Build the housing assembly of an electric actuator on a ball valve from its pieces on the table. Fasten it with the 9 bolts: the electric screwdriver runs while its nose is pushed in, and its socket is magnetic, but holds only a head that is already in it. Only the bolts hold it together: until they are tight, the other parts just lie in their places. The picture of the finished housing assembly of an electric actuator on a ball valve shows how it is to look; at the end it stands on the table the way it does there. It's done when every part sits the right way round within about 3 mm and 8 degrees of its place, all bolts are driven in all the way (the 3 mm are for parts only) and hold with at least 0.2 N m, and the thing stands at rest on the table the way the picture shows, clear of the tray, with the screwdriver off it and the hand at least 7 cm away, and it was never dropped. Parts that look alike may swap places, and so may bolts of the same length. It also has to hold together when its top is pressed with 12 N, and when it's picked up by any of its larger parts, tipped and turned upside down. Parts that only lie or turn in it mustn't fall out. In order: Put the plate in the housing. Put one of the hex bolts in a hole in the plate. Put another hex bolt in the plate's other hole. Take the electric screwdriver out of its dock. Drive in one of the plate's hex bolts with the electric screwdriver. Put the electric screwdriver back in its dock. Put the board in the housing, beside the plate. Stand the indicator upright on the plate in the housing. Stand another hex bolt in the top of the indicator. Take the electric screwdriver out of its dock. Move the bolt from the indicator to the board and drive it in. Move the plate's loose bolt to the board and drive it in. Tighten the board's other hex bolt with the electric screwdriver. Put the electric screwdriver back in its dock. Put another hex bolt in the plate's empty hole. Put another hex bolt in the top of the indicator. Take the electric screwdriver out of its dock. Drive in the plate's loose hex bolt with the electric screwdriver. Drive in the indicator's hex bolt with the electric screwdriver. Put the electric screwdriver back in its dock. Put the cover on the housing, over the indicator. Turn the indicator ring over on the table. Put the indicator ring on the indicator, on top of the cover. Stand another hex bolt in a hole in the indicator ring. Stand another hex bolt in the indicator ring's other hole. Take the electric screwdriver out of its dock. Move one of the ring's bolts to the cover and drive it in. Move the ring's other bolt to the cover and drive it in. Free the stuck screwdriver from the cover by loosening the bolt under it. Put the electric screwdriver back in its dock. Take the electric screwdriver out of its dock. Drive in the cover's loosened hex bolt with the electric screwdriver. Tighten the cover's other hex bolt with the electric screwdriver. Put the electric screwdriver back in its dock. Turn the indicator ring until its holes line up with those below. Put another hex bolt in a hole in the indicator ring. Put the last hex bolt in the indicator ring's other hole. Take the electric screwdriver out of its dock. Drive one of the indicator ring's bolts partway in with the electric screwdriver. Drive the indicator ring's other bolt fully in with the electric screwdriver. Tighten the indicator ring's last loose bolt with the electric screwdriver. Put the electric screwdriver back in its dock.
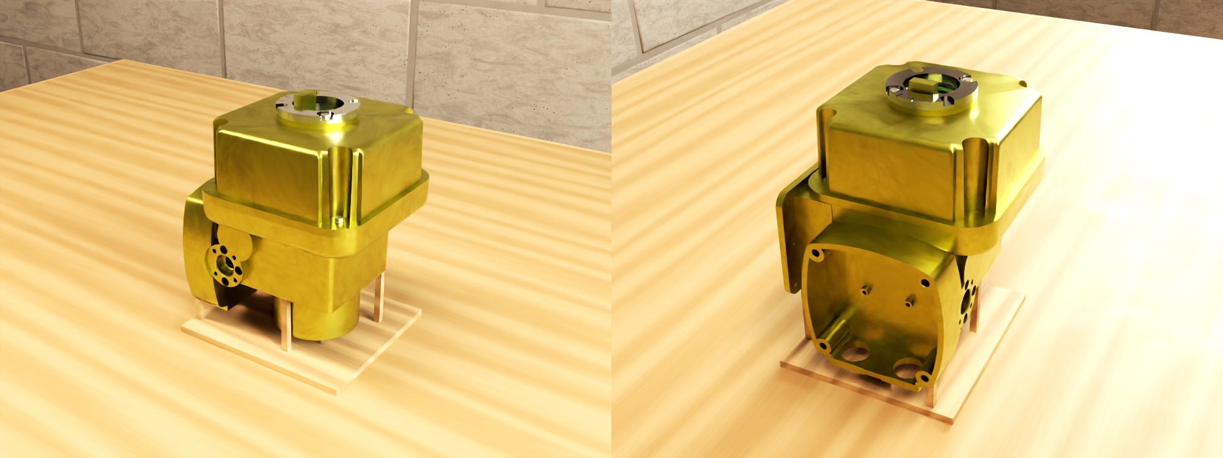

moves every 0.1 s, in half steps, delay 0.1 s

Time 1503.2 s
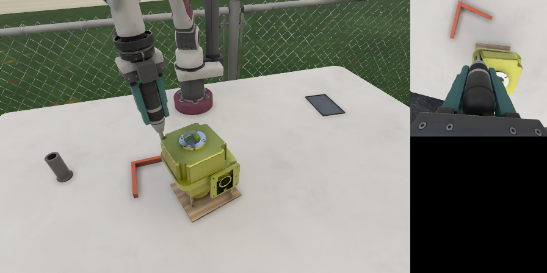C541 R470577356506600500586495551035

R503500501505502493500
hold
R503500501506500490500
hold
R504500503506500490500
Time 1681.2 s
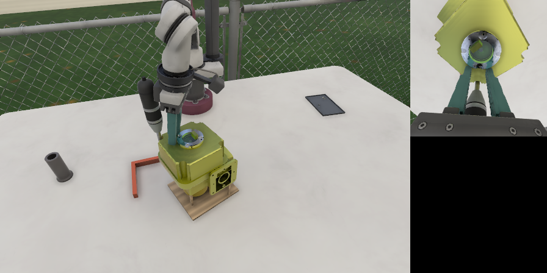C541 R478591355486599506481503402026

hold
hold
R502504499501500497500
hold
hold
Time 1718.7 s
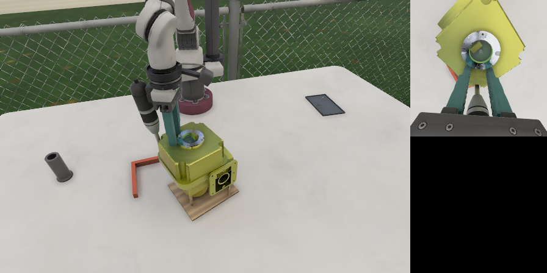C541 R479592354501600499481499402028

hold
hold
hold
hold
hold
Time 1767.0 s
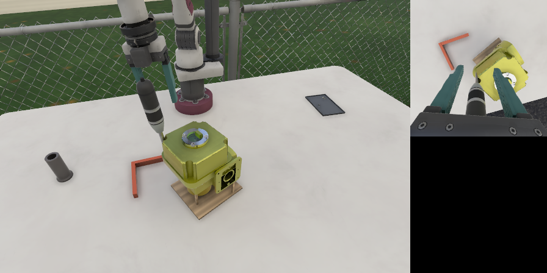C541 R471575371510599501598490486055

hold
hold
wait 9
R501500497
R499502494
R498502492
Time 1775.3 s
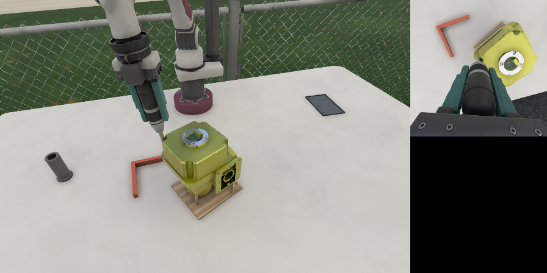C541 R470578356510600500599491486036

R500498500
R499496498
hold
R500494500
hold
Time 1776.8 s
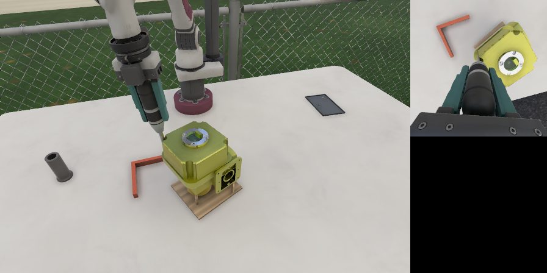C541 R470578356509600500599491486036

R500496500
R500498500
hold
R500500500
hold
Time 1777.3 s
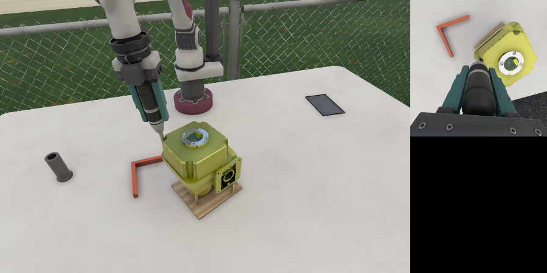C541 R470578356509600500599491486036

hold
hold
hold
hold
hold
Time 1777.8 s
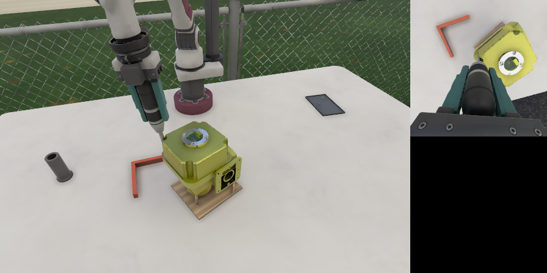C541 R470578356509600500599491486036

hold
hold
hold
hold
hold
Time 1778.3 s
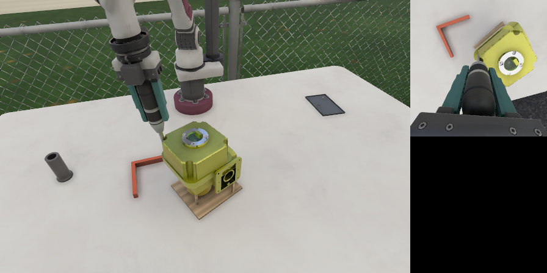C541 R470578356509600500599491486036

hold
hold
hold
hold
hold
hold
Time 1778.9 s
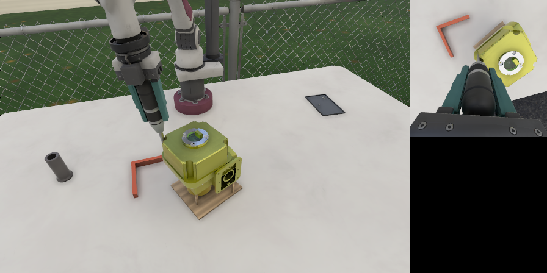C541 R470578356509600500599491486036

hold
hold
hold
hold
hold
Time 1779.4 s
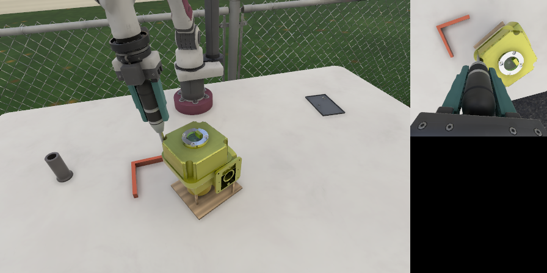C541 R470578356509600500599491486036

hold
hold
hold
hold
hold
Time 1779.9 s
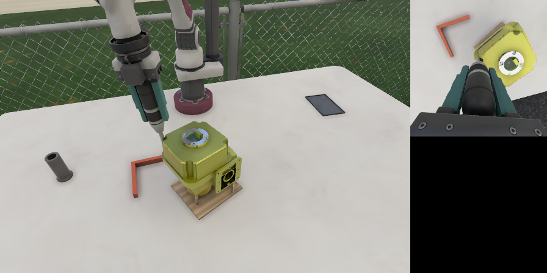C541 R470578356509600500599491486036

hold
hold
hold
hold
hold
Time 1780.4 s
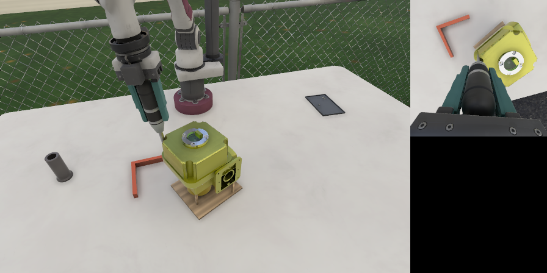C541 R470578356509600500599491486036

hold
hold
hold
hold
hold
hold
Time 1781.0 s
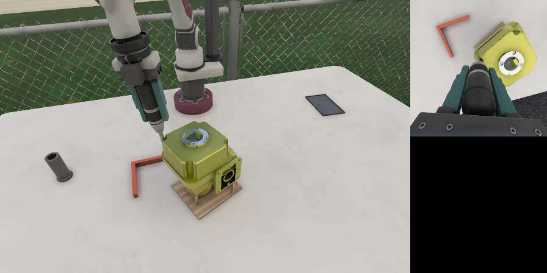C541 R470578356509600500599491486036

hold
hold
hold
hold
hold
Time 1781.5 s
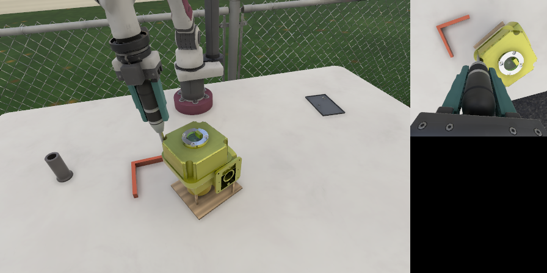C541 R470578356509600500599491486036

hold
hold
hold
hold
hold
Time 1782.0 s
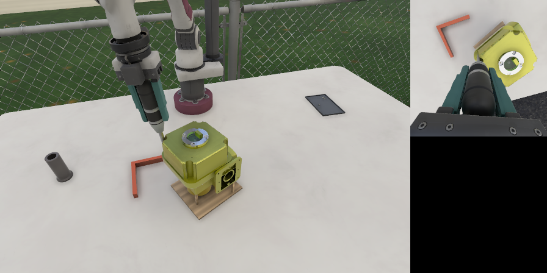C541 R470578356509600500599491486036

R497500499
R497500499501500497500
R497500499500500496500
R498500501497500495500
R498500501
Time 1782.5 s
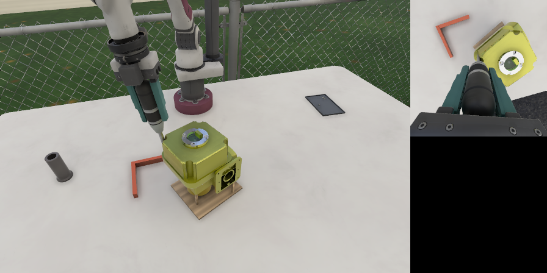C541 R469578356511599500598489486036

hold
hold
hold
hold
hold
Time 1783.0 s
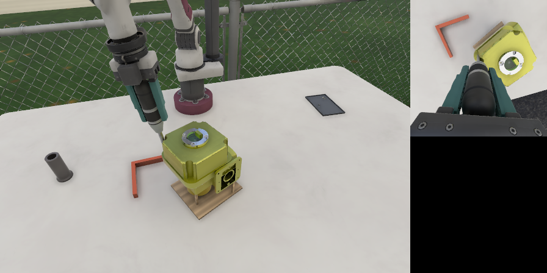C541 R469578356512599500598488486036

hold
hold
hold
hold
hold
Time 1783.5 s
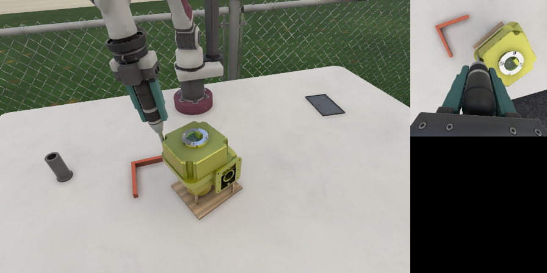C541 R469578356512599500598488486036

R500500500500500496500
R498500501499500494500
R498500501498500492500
R500500500500500491500
hold
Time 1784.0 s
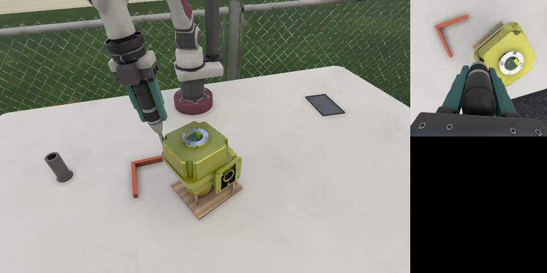C541 R468578356513599499598487486036

hold
hold
hold
hold
hold
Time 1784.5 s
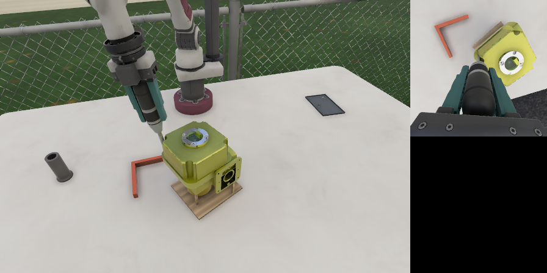C541 R468578356513599500598487486036

hold
hold
hold
hold
R500500500500500491500
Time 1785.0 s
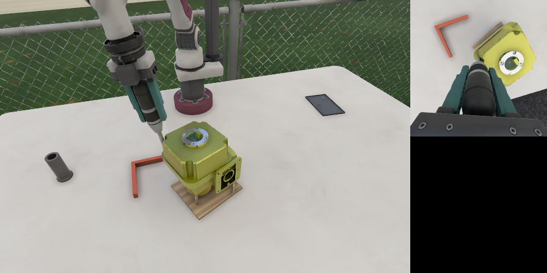C541 R468578356513599500598487486036

R500500500499500489500
R500500500498500488500
hold
R502498499498502488500
hold
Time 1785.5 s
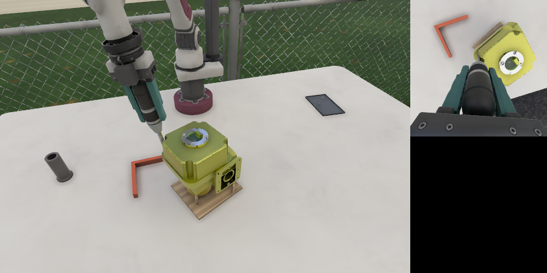C541 R468578356514599500598486486035

hold
hold
hold
hold
hold
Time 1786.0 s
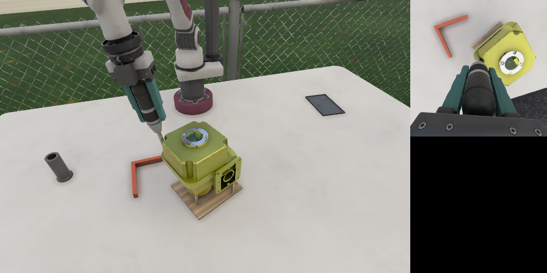C541 R468578356514599500598486486036

hold
hold
hold
R502500499498500488500
R502500499497500486500
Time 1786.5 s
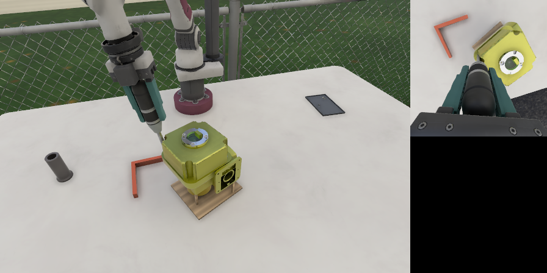C541 R468578356515599500598486486036

hold
R503500501496500484500
hold
hold
hold
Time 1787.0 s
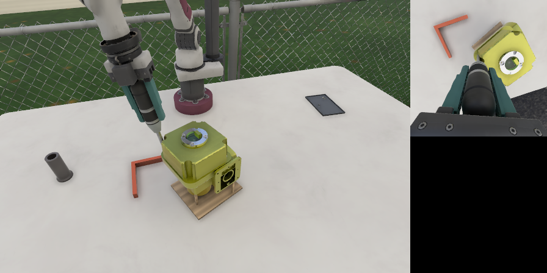C541 R468578356515599499598485486036

R504500498
hold
hold
hold
hold
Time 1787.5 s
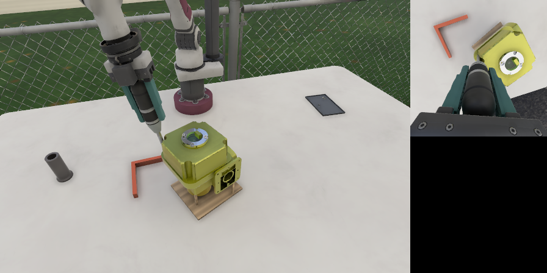C541 R468578356516599499598484486036

hold
R504500498497500486500
R506500499499500489500
R506500499498500492500
R504500500499500494500
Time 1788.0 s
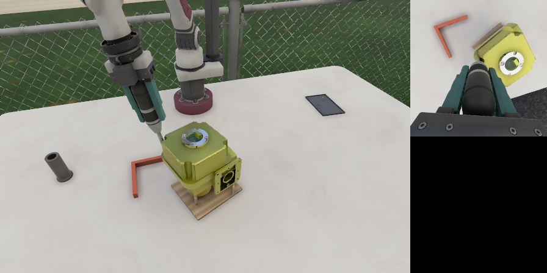C541 R468578356514599500598486486036

R504498498499500494500
R504498498498500496500
R502500499499500498500
R502500499499500498500
hold
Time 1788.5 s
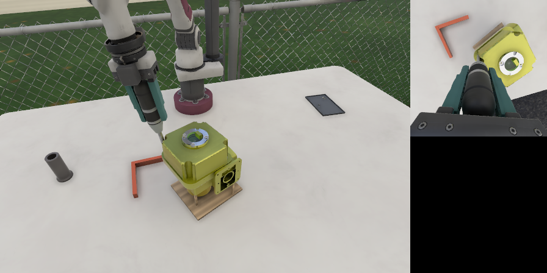C541 R469578356512599500598488486036

hold
hold
hold
hold
hold
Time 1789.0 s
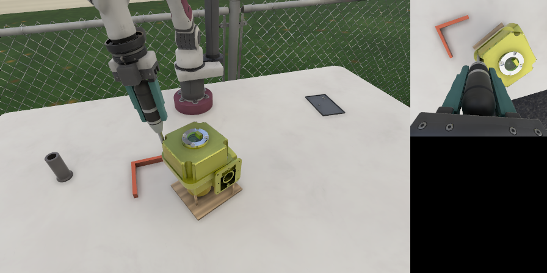C541 R469578356512599500598488486036

hold
hold
hold
R502500499498500501500
R504500498499500503500
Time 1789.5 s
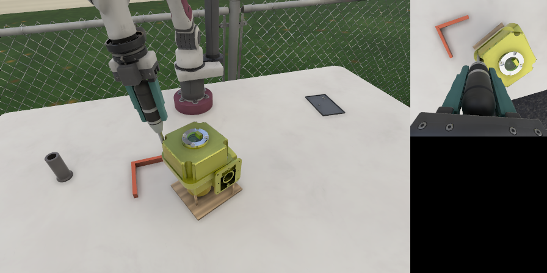C541 R469578356512599500598488486036

R504500498499500503500
R502500499499500503500
hold
hold
hold
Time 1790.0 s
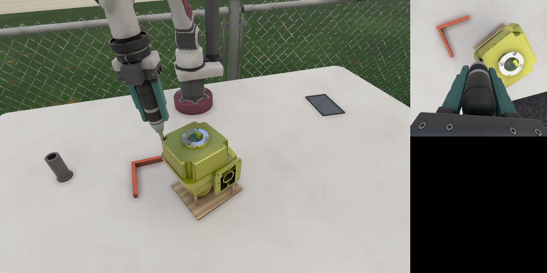C541 R469578356510600501599490486036

hold
hold
hold
hold
hold
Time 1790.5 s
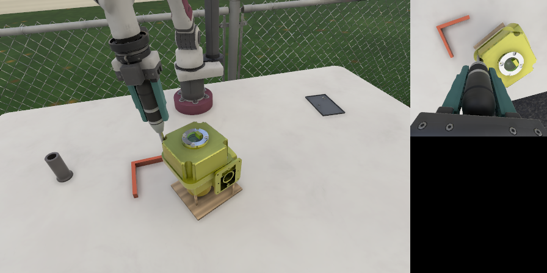C541 R469578356510600501599491486036

hold
hold
hold
hold
hold
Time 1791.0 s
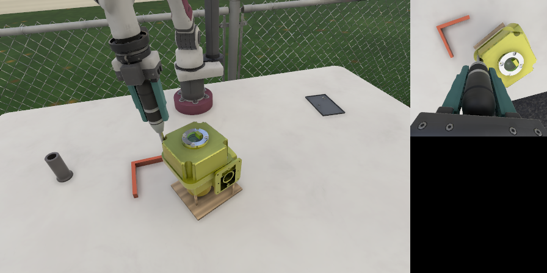C541 R469578356510600501599491486036

hold
hold
hold
hold
hold
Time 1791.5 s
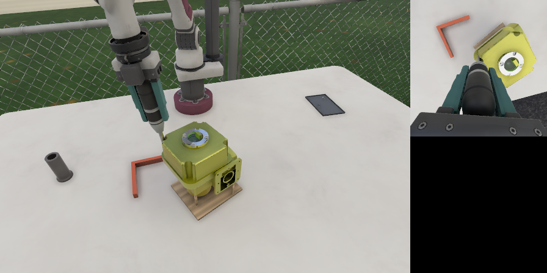C541 R469578356510600501599491486036

hold
hold
hold
hold
hold
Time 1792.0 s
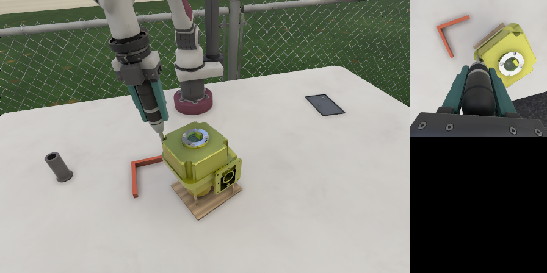C541 R469578356510600501599491486036

hold
hold
hold
hold
hold
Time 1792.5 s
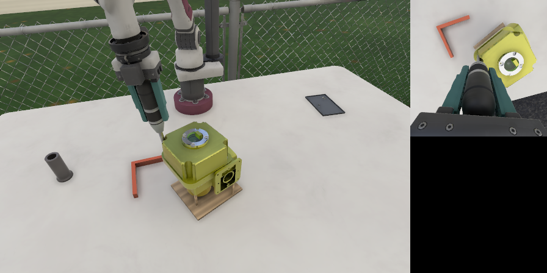C541 R469578356510600501599491486036

hold
hold
hold
hold
hold
hold
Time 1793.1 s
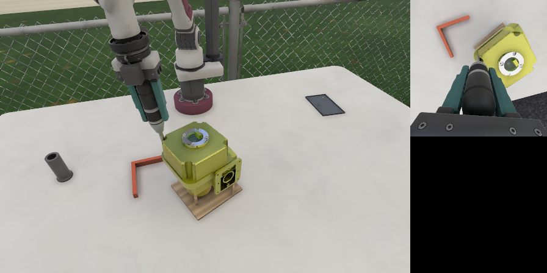C541 R469578356510600501599490486036

hold
hold
hold
hold
hold
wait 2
